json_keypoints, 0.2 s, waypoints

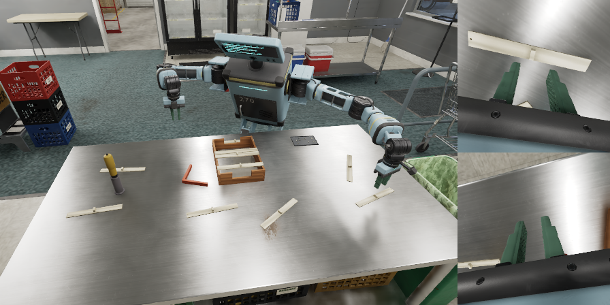R 411 -371 941, 0 -1 -100, -50 86 -1, 22. L 460 711 848, 0 0 -100, 74 -67 0, 38. Base. Camera 1532 400 1681, -74 -30 -60, -37 93 0
{"right": {"points": [410.8, -369.9, 1061.1, 421.8, -389.2, 941.3, 400.9, -353.2, 940.8]}, "left": {"points": [459.5, 710.7, 968.1, 481.2, 691.5, 848.1, 438.2, 730.1, 848.1]}, "base": [0.0, 0.0, 0.000]}

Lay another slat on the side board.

{"right": {"points": [410.5, -370.2, 1061.1, 421.8, -389.2, 941.3, 400.8, -353.2, 940.9]}, "left": {"points": [459.5, 710.8, 958.1, 476.7, 695.5, 838.1, 442.6, 726.1, 838.1]}, "base": [0.0, -0.2, 0.000]}
